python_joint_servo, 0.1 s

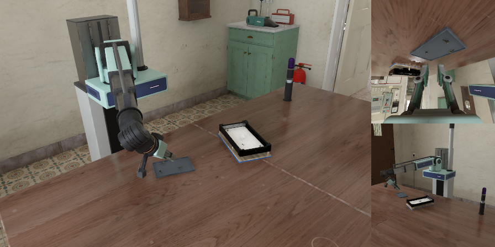R joints 23 82 111 109 33 -112 49, 613 -109 73, -25 66 -71, -92 -38 -2, 21. Torso joints 605. Base. Camera 1396 -599 658, -72 53 -44, 61 79 -5
arm.servo_j([0.395, 1.423, 0.111, 0.109, 0.582, -1.959, 0.850])
arm.gripper.move(0.021)
torso.move(0.605)
base.move(0.000, 0.000, 0.000)

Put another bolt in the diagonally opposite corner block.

arm.servo_j([0.438, 1.331, 0.114, 0.112, 0.883, -1.963, 1.021])
